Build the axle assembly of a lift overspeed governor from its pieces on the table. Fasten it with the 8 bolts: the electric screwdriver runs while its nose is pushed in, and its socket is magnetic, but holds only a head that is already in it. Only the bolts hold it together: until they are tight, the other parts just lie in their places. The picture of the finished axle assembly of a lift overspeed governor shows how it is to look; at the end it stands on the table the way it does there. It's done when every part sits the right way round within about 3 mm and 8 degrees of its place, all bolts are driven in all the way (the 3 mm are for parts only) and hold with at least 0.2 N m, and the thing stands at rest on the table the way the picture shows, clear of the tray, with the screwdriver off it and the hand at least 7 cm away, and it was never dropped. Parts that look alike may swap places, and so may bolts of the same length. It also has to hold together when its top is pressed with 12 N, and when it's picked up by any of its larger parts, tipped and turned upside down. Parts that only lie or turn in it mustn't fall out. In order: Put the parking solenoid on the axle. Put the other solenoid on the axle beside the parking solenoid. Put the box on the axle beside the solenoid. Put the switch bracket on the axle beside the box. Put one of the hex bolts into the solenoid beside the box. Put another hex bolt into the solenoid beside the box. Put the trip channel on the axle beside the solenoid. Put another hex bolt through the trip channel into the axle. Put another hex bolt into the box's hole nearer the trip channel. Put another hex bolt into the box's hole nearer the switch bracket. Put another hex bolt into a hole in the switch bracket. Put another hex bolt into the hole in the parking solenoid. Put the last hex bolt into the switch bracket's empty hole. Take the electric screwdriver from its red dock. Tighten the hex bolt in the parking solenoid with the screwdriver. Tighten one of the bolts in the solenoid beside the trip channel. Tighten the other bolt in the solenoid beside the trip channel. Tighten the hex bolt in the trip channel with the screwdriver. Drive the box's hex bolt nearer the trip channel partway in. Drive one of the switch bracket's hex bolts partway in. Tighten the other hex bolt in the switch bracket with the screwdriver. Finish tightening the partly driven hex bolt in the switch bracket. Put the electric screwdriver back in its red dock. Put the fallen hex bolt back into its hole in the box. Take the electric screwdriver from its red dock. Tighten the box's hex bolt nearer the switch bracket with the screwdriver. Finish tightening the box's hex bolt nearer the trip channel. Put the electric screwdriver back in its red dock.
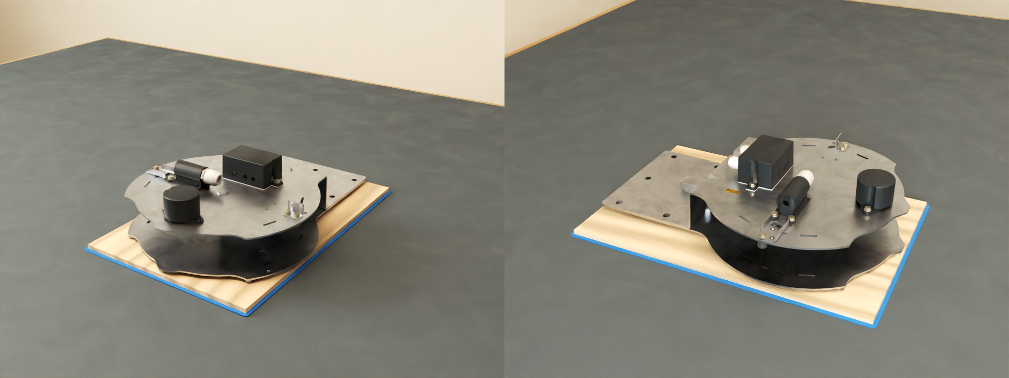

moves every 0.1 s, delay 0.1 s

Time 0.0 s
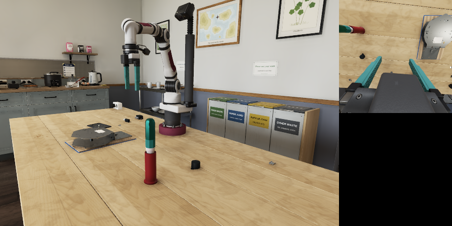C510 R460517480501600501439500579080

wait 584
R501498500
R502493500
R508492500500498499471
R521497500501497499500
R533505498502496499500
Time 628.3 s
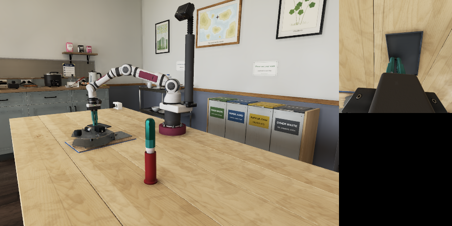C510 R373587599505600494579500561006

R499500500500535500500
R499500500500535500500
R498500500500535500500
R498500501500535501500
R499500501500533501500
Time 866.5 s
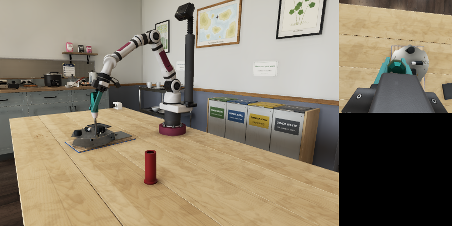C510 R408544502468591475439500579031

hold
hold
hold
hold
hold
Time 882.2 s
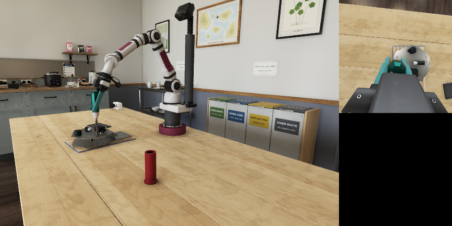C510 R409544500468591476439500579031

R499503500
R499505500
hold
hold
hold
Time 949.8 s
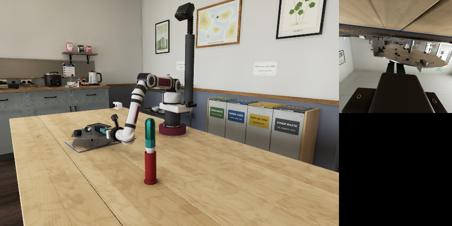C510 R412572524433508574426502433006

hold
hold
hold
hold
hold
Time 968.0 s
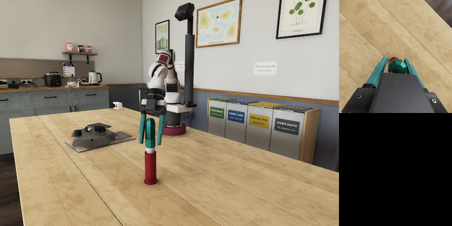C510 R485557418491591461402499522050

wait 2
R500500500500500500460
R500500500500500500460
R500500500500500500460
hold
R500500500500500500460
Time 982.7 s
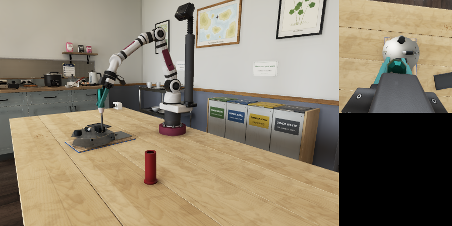C510 R410542519468591475439500579031

R500501500
R500501500
R500502501
R500502501
R499503501
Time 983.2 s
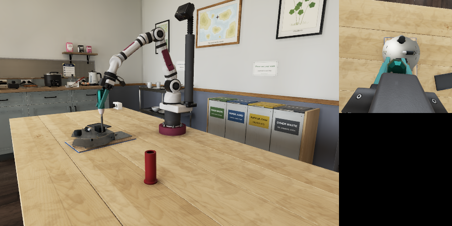C510 R410543519468591475439500579031

R499502501
hold
R500502500
hold
hold
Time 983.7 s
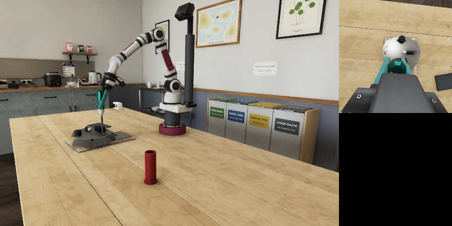C510 R410544519468591475439500579031

R500500500
R500499501
R500499501
R500498501
hold
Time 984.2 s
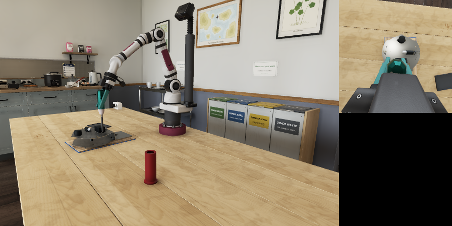C510 R410544519468591475439500579031

R500498500
hold
R500499499
hold
hold
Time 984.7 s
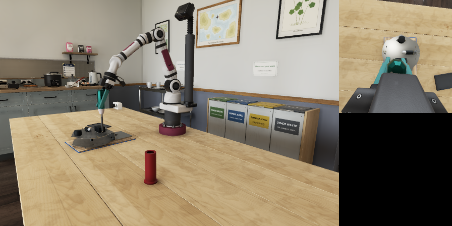C510 R410543519468591475439500579031

hold
hold
hold
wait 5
R500500500
hold
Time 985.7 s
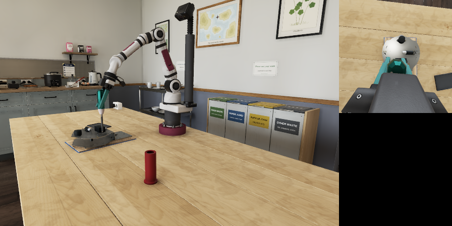C510 R410543519468591475439500579031

R500501501
R500502500
R500503500
R500504500
R500504501
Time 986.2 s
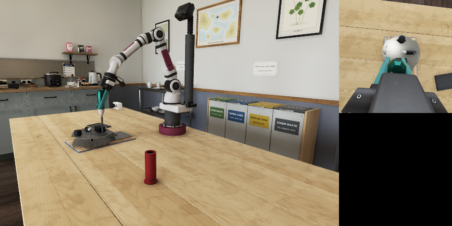C510 R410544519468591475439500579031

hold
hold
hold
hold
hold
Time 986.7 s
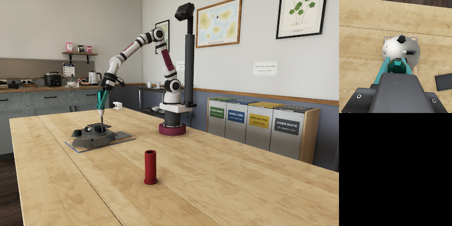C510 R410544519468591475439500579031

hold
R500503500
hold
R500503500
hold
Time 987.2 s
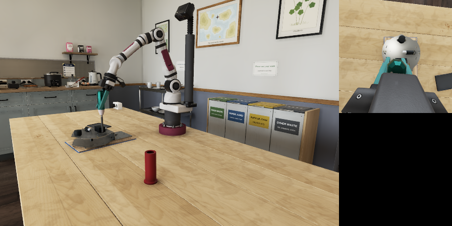C510 R410544519468591475439500579031

R500503500
hold
R500503500
hold
R500503500
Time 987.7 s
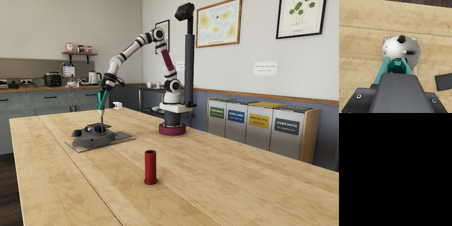C510 R410545519468591475439500579031

hold
hold
hold
hold
hold
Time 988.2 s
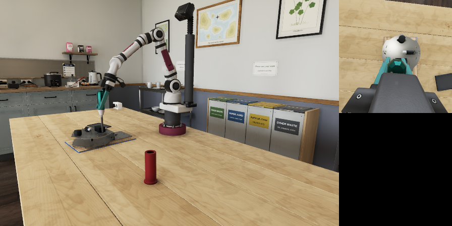C510 R410545519468591475439500579031

hold
hold
hold
R499503500
hold
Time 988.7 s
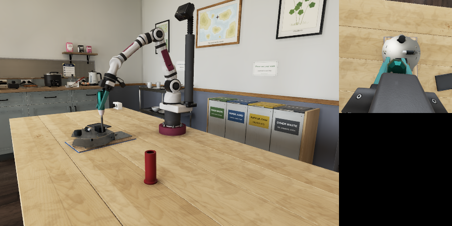C510 R410545519468591475439500579031

R500503500
R500503500
hold
R500504500
hold
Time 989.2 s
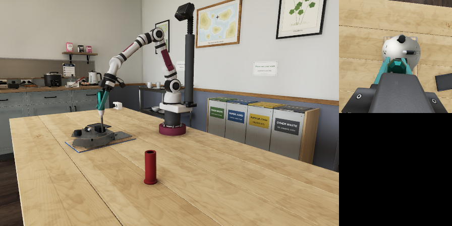C510 R410545519468591475439500579031

hold
hold
hold
hold
hold
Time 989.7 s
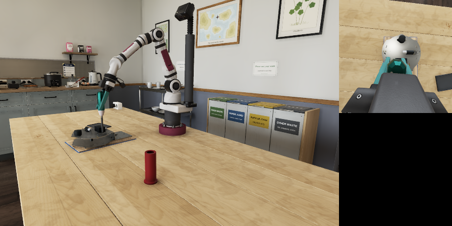C510 R410545519468591475439500579031

hold
R499503500
hold
hold
hold
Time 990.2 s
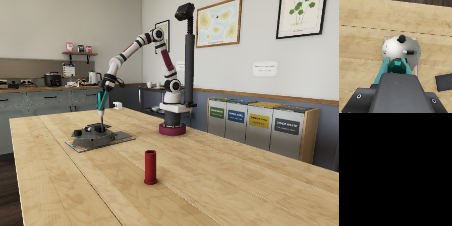C510 R410545519468591475439500579031

hold
hold
R500503500
hold
hold
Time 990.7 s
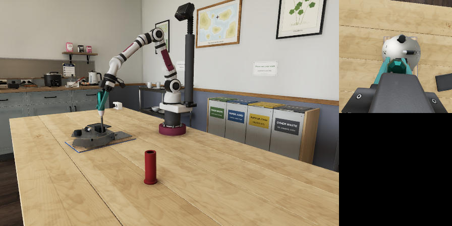C510 R410545519468591475439500579031

hold
hold
hold
hold
hold
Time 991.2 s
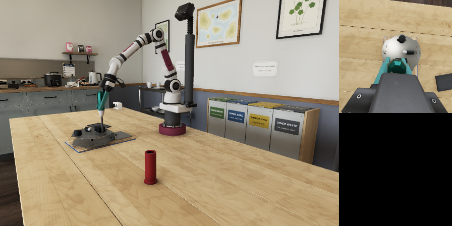C510 R410545519468591475439500579031

hold
hold
hold
hold
hold
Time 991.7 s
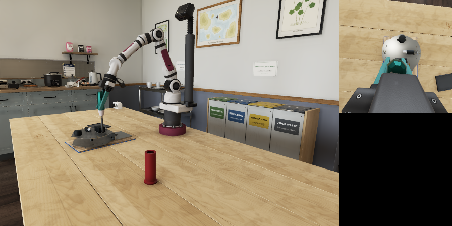C510 R410545519468591475439500579031

hold
hold
hold
hold
hold
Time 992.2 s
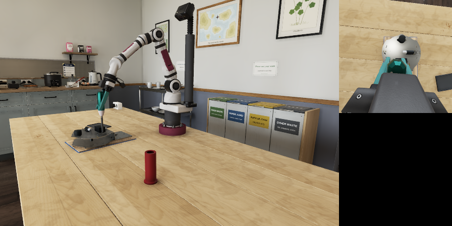C510 R410545519468591475439500579031

hold
hold
hold
hold
hold
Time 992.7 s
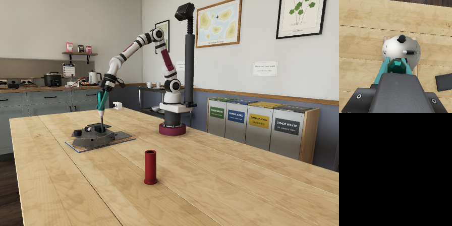C510 R410545519468591475439500579031

hold
hold
hold
hold
hold
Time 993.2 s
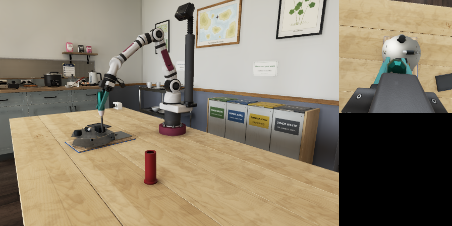C510 R410545519468591475439500579031

hold
hold
hold
hold
hold
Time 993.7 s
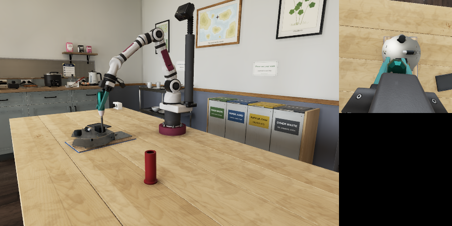C510 R410545519468591475439500579031

hold
hold
hold
hold
hold
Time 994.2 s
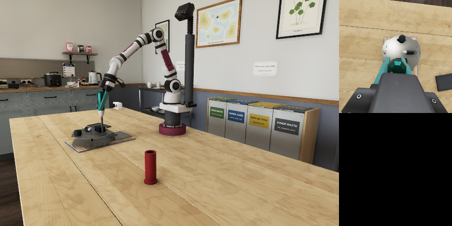C510 R410545519468591475439500579031

hold
hold
hold
hold
hold
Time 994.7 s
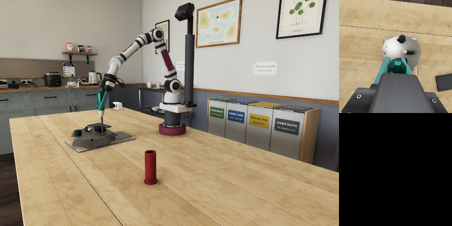C510 R410545519468591475439500579031

hold
hold
hold
hold
hold
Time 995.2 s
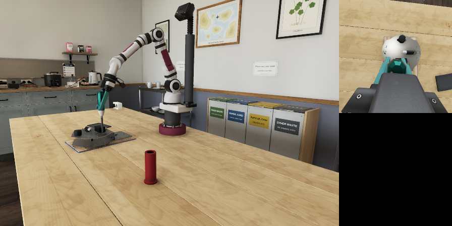C510 R410545519468591475439500579031

R500501500
R500499500
R500498500
R500498501
R500498501
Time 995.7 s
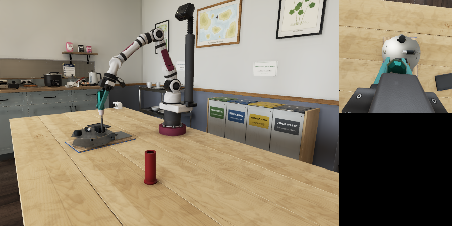C510 R410545519468591475439500579031

hold
R500497500
hold
hold
hold
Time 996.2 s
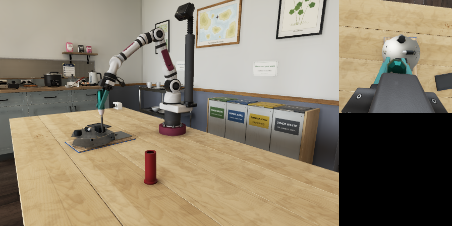C510 R410544519468591475439500579031

hold
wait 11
R500494500
R500489500
R500483500
R498480501
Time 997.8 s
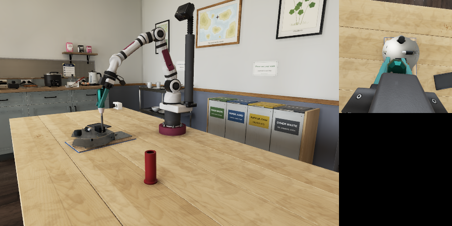C510 R410541519468591475439500579031

R491482509
R483488519
R478496525
R475503527
R481510520
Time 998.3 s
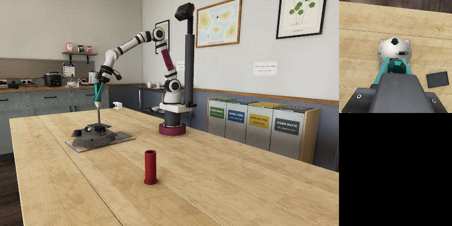C510 R403535528468591474439501579031

R491515511
R497513504
R500509501
hold
hold
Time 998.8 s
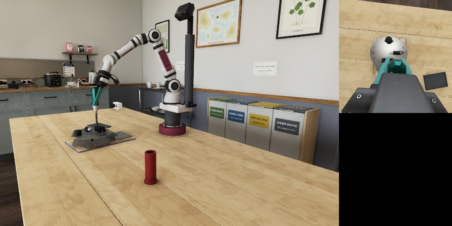C510 R399541532468591475439500579031

R500499499
hold
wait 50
R500500500
R500502500
R501503500
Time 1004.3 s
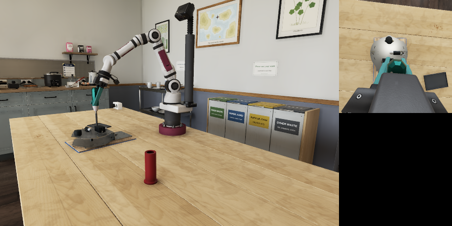C510 R399541531468591475439500579031

R501503500
R501503500
R500503500
R500502500
R500502500
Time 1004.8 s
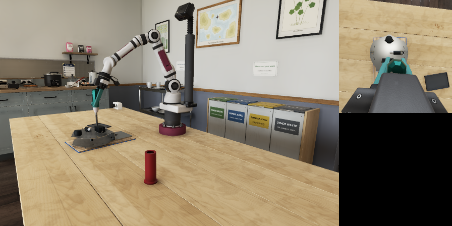C510 R399543531468591475439500579031

R500503500
R500504500
R500505500
R500505500
R501505500
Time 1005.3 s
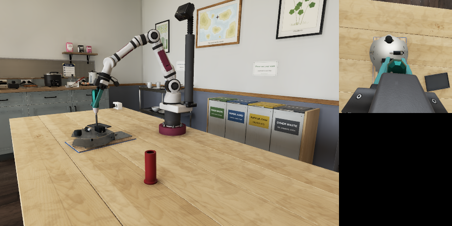C510 R399544531467591475439500579031

hold
R500504498
R499504499
R500504500
hold
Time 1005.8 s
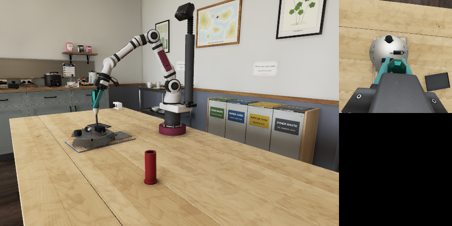C510 R399545531468591475439500579031

hold
R500504500
hold
R500505500
hold
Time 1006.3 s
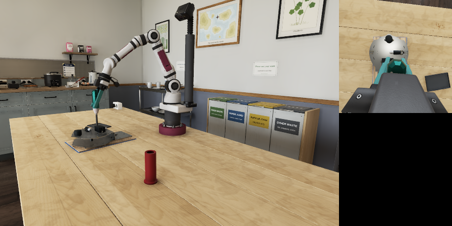C510 R399545531468591475439500579031

hold
hold
hold
R500505500
hold
